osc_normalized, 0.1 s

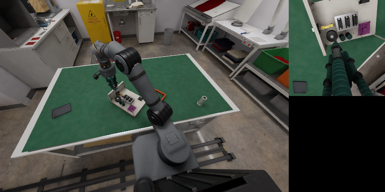R 562 272 201, -2 -1 -100, -27 -96 1, 30. Base. Camera 13 153 765, 58 -13 -80, -22 -98 0

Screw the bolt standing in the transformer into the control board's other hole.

[0.007, 0.015, -0.019, 0.000, 0.000, 0.000, 0.99, 0.000, 0.000, 0.000]
